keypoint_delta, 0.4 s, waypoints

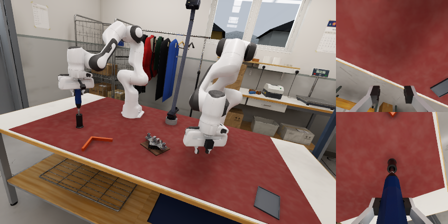R -545 335 1034, 1 100 0, -69 0 -72, 34. L 220 416 657, 0 100 1, 98 0 20, 40. Camera 576, 5 35 94, 99 -13 0

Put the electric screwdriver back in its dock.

R500535501493499493507499507 L500500500500500500500500500
